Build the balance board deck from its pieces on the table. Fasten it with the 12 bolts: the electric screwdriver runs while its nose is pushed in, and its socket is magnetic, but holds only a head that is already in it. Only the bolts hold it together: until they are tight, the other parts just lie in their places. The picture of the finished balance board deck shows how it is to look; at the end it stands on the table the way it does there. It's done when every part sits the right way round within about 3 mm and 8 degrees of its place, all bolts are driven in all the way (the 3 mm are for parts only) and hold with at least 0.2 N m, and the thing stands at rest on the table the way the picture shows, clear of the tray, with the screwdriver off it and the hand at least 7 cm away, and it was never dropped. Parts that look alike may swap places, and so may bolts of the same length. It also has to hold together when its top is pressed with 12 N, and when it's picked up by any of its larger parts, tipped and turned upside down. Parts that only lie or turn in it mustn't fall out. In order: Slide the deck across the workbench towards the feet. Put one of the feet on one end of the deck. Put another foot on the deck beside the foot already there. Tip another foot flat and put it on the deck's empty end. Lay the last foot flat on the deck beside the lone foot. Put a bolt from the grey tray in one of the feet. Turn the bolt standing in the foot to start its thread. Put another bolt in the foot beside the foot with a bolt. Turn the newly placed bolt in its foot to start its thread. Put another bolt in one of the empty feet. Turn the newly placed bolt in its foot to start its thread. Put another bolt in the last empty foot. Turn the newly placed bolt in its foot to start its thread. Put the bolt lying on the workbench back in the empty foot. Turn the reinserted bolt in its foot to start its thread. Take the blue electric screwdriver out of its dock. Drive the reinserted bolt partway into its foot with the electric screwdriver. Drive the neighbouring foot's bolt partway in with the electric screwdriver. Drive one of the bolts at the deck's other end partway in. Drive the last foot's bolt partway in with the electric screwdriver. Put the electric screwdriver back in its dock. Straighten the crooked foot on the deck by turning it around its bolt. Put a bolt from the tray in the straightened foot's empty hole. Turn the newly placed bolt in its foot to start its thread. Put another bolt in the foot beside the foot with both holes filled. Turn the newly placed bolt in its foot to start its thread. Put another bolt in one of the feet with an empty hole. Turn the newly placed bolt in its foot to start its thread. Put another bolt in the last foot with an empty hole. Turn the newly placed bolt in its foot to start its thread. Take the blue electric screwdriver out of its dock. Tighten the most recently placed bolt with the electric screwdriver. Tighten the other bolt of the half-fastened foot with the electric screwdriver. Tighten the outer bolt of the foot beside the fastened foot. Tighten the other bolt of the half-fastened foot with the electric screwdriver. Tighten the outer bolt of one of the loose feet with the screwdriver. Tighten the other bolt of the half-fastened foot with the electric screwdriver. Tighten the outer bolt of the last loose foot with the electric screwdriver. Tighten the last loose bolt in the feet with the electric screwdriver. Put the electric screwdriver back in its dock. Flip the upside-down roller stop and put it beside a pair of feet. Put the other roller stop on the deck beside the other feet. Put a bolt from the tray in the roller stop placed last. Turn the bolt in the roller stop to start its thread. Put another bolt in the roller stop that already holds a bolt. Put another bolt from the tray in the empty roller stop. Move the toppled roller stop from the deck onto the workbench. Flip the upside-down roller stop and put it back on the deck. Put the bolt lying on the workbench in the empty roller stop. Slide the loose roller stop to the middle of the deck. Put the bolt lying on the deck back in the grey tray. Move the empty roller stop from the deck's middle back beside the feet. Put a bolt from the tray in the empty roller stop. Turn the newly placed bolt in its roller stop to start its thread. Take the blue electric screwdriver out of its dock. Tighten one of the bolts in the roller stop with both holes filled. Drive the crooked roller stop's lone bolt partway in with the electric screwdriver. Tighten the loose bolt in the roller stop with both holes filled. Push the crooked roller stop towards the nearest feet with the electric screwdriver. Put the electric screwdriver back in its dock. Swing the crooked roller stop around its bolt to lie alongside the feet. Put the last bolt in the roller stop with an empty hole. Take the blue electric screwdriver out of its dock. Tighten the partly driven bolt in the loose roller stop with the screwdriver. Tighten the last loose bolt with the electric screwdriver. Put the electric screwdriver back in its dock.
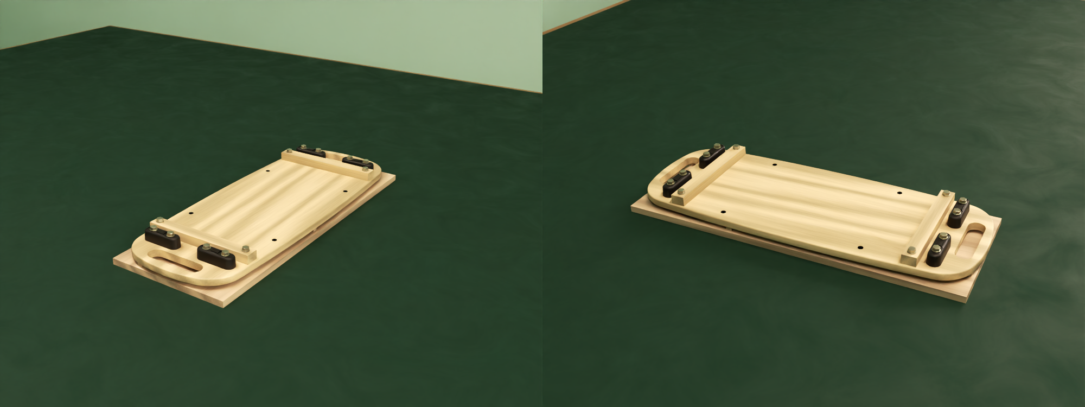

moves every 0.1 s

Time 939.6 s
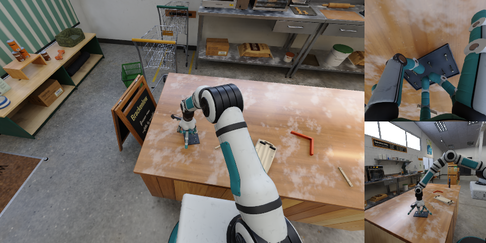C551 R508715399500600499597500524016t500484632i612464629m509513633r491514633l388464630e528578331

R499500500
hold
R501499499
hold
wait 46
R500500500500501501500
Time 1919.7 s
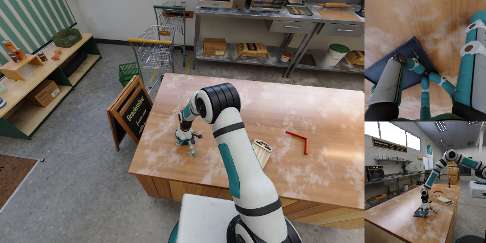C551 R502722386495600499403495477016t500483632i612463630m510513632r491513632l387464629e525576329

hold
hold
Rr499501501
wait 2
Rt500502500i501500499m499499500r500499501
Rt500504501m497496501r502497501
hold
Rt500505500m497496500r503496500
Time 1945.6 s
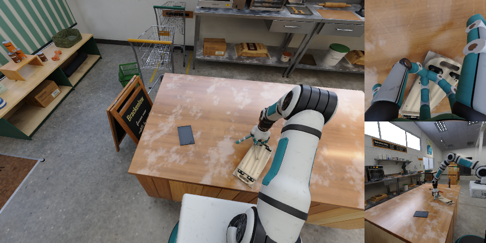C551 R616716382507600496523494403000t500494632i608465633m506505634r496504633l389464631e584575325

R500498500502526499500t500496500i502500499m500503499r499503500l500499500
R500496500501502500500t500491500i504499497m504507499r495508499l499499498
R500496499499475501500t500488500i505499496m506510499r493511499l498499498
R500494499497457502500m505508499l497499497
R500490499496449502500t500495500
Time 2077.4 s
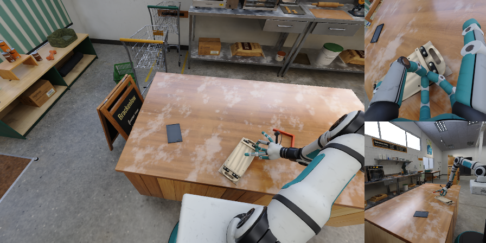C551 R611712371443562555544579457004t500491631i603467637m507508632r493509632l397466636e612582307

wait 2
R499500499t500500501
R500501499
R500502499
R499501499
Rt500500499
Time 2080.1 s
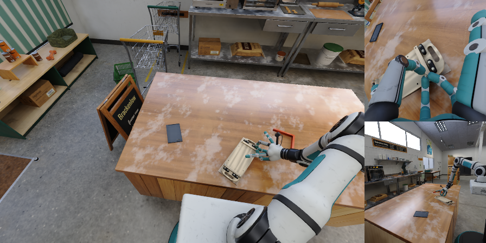C551 R612713370443562555544579457011t500487632i612463630m508511632r492511632l388464630e613583307

hold
R499498499
Rt500498500m501502500r499501500
R499498499
R499498500r499501500
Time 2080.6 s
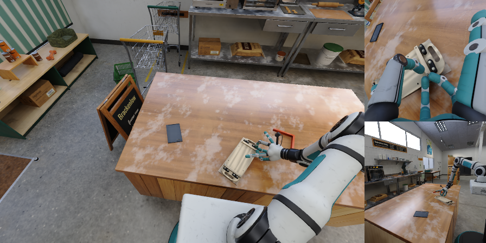C551 R612713370443562555544579457015t500484632i612463630m509513632r491513632l388464630e613583307

R499497500t500498500m502502500r499502500
R499496500r499502500
R499495499t500497500m502502500r498503500
R499495499
R500493500
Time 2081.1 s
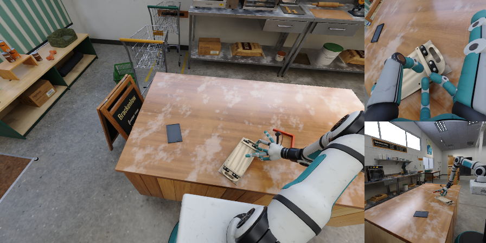C551 R612712370443562555544579457021t500481633i612463630m511515632r489515632l388464630e613581307

R499491500
R499488499
R499487499
R499490500
hold
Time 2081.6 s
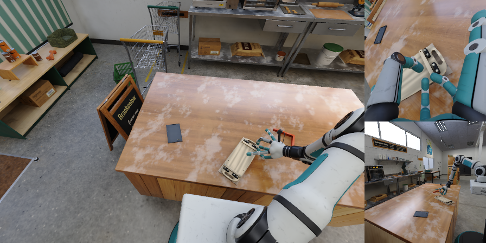C551 R612706370444562555544579457023t500480633i612463630m511515632r488516632l388464630e611577306

hold
R500499499
hold
hold
R499498500502495494500t500498500m502502500r499502500
R498497501504486482500
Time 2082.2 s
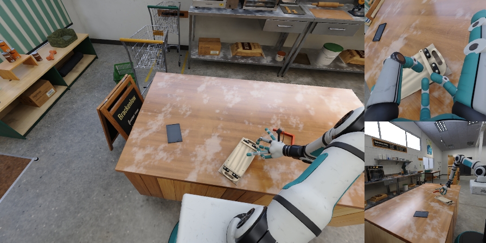C551 R612706370445564553552576461025t500479633i612463630m512516632r488517632l388464630e610576306

R497495502505479473500
R496494502505475471500
R497495503504473471500
R497496503503471473500
R497495502502470475500
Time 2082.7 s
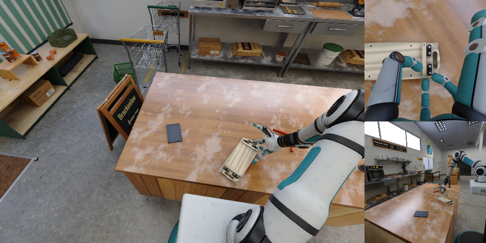C551 R611705372462585536592539505028t500478633i612463629m513517632r487518633l388464630e599566308

R497496502501468476500
R497496502501467478500
R497497502501466480500
R498497502500464482500
R498498502500463484500
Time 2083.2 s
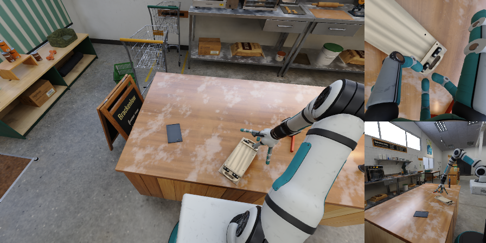C551 R610703373480596519577504563028t500478633i612463629m513517632r487518633l388464630e590561311

R498498502501462486500
R498498502501461488500
R498498502501460490500
R498499501501459491500
R498500501501459492500
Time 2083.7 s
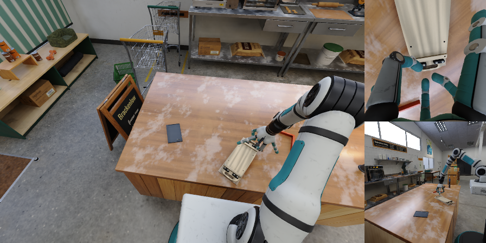C551 R610703373490599510512491599028t500478633i612463629m513517632r487518633l388464630e585560313

R498500501501458493500
R498500501501458494500
R498500501501458494500
R498500501500458495500
R498500501500458495500
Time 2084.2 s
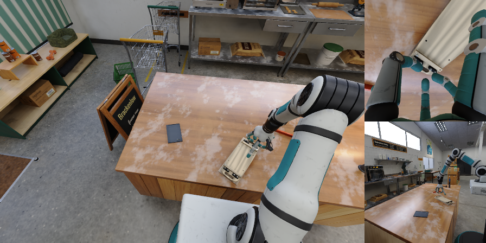C551 R609704374495600505437493577028t500478633i612463629m513517632r487518633l388464630e583561315

R499500501500457495500
R499499500499457496500
R498499501498461496500
R497499503498469497500
R497498503499478498500
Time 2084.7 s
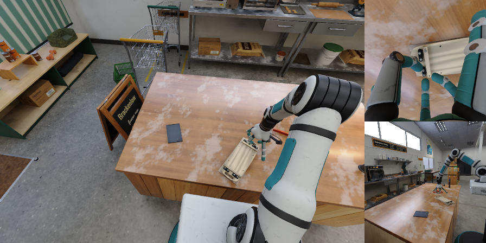C551 R608704376500600500402500519028t500478633i612463629m513517632r487518633l388464630e581562317

R498498502500486499500
R498498501500492500500
hold
hold
hold
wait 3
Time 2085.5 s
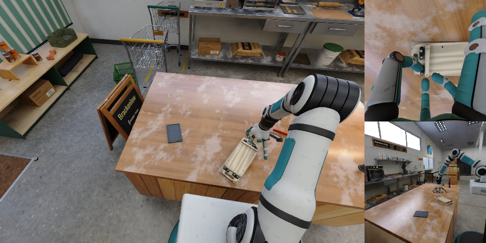C551 R607703376500600500400500509028t500478633i612463629m513517632r487518633l388464630e580562318

hold
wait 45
R502502496501494500500t500504500m498498500r502497500
R506508492502483501500t500505500m497497500r503496500
R509512488503475502500t500505500m497497500
R510513487503473502500t500501500m499500500r500499500
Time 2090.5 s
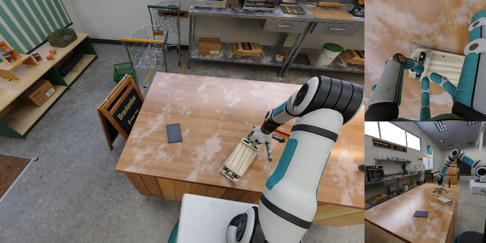C551 R610707373498600503402498482019t500483633i612463629m511515632r490515633l388464630e583563317

R510512488503473501500t500505497i498501502m497496497r503496497l501500501
R510512488504473500500t500510493i495502505m495492494r505492494l504501503
R507511491503479500500t500512491i494502505m493490492r507490492l507502506
R504510495502489500500t500508494i494502505m495493495r505493494
R501506498501496500500t500492506i504499496m502504505r498505505l496499496
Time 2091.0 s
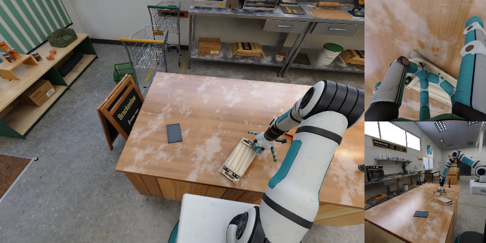C551 R614714369496600506414499449001t500494625i606466635m507507627r493506627l393465635e587566317

R500502499
R500500499
Rt500497502
Rr499501500
hold
R500500499
R500502500
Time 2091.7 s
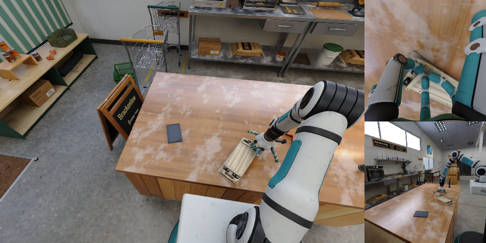C551 R614714369496600507414500449016t500484632i613464629m509513633r491513632l387464629e588566317

R499503500500500501500
R499504500
R499503499
hold
hold
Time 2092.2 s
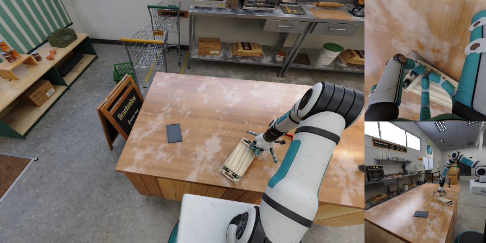C551 R613716369495600506414499449016t500484632i613464629m509513633r491513632l387463629e588568318

Rt500501500m499499500r501499500
Rt500505500m497496500r503496500
hold
Rt500505500m497496500r503496500
Rt500505500m497495500r503496500
Rt500505500m496495500r503496500
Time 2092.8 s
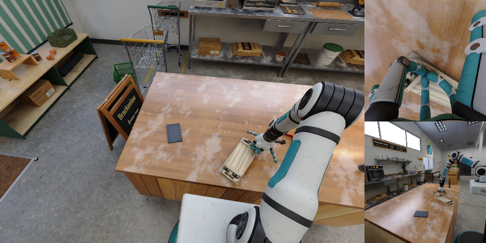C551 R613716369495600506414499449003t500491633i613464629m506508634r494508633l387463629e588568318

Rt500505500m496495501r503495500
Rt500501499i500500501m498499498r501499499l501500501
Rt500501499i498500502m498498498r502498498l501500502
Rt500501499i497501503l502501502
Ri496501503l503501503
